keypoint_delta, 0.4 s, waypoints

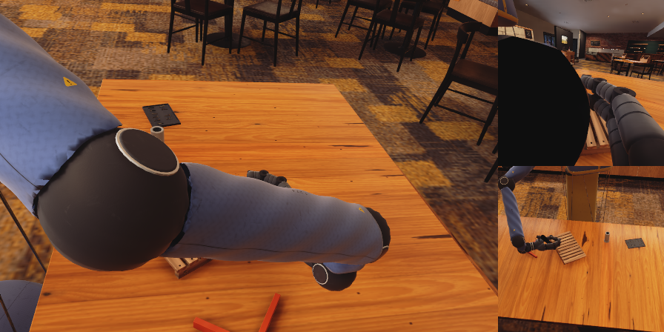R 56 536 677, -55 0 83, 83 0 55, 0, tips 0 -4 172, 15 6 176, -15 6 176. Base. Camera 708, 6 58 81, 100 -10 0

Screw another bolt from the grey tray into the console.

R499484504492498495507498505t500485505i500507502m500507502 B500500500
